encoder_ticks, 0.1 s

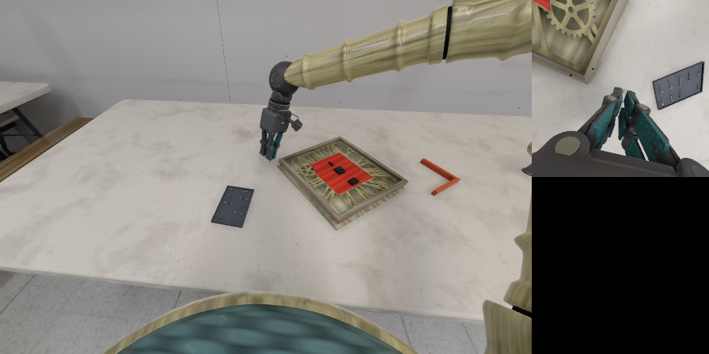R joints 127 20 56 102 -44 -63 10, 669 60 854, -14 18 -97, -74 64 22, 6. Torso joints 413. Base. Head 6 44. Camera 132 9 1264, 71 8 -70, 11 -99 0
3495,2280,2686,3209,1546,1337,2160,6,413,0,0,2048,2119,2553

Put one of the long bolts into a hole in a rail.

3502,2230,2658,3132,1565,1237,2177,6,410,0,0,2048,2119,2554
